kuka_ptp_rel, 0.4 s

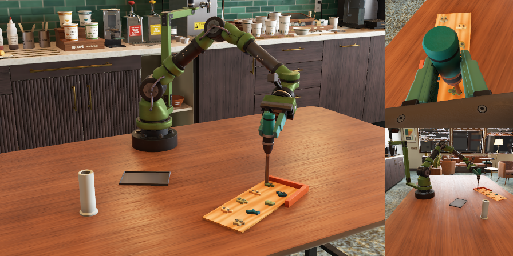R joints -11 43 -29 84 -65 74 -89, 459 -251 173, -13 -84 -53, -99 16 -1, 32. Camera 664 -1599 605, -29 91 -30, 95 31 0

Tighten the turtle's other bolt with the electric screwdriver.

GRIP(0.0)
